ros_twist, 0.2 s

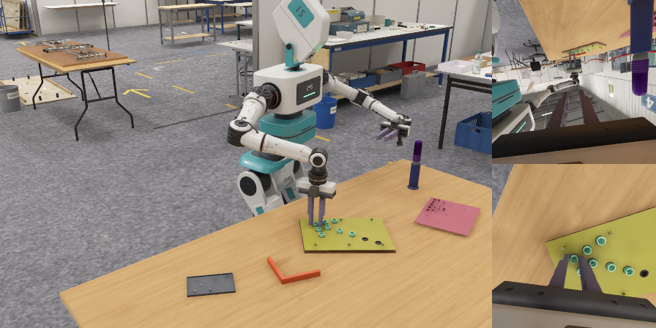R 443 -432 28, 0 -2 -100, 98 18 0, 26. L 442 152 191, -1 -100 0, 100 -1 0, 26. Base. Camera 1215 -1841 925, -57 73 -38, 79 61 -2

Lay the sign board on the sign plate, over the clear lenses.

right_twist: {linear: {x: -0.001, y: 0.002, z: 0.052}, angular: {x: 0.00, y: 0.00, z: 0.00}}
right_gripper: {position: 0.026}
left_twist: {linear: {x: 0.000, y: 0.000, z: 0.000}, angular: {x: 0.00, y: 0.00, z: 0.00}}
left_gripper: {position: 0.026}
cmd_vel: {linear: {x: 0.000, y: 0.000}, angular: {z: 0.00}}
